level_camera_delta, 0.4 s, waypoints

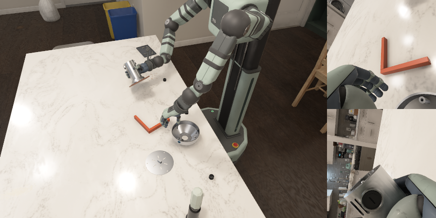R -182 707 1019, -34 -43 -84, -83 56 5, 38, tips 13 14 103, 17 66 104, 3 62 105, -11 65 102. L 34 761 683, 13 99 -3, 97 -13 -22, 34, tips 13 -16 104, 18 -62 105, 3 -63 105, -10 -63 102. Base. Camera 1613, 0 70 71, 100 1 0

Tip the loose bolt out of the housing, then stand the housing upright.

R488502524477500480485t503531492i501481497m501489496r501493499 L500500500t500500500i500500500m500501500r500500500 B500500500
